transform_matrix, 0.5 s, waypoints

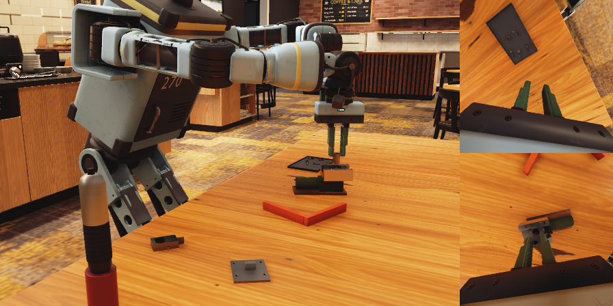R 624 -79 106, 0 0 -100, -89 -45 0, 17. L 485 268 153, 0 -1 -100, -67 74 -1, 25. Base. Camera 919 -1163 369, -47 85 -24, 88 48 -1
right matrix: 0.450 -0.893 0.002 0.624 -0.893 -0.450 -0.002 -0.079 0.003 0.000 -1.000 0.106; gripper: 0.017
left matrix: -0.740 -0.672 0.001 0.485 -0.672 0.740 -0.007 0.268 0.004 -0.006 -1.000 0.153; gripper: 0.025
base: 0.000 0.000 0.000

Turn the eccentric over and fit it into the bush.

right matrix: 0.458 -0.889 0.002 0.624 -0.889 -0.458 -0.002 -0.081 0.003 0.000 -1.000 0.096; gripper: 0.000
left matrix: -0.740 -0.672 0.000 0.485 -0.672 0.740 -0.007 0.268 0.005 -0.005 -1.000 0.153
